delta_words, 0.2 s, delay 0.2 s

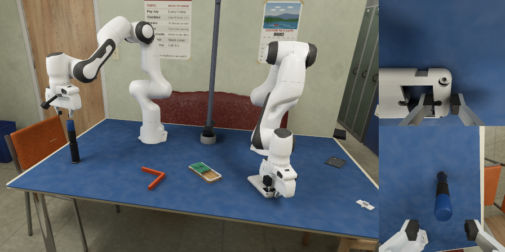R -600 401 1166, -1 100 1, -91 -1 41, 60. L 385 659 920, 0 100 -3, 30 -3 -95, 22. Camera 681, 1 36 93, 100 -2 0

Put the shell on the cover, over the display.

R right 0 L left 1 up 12 away 1 tipaway 0 close 5
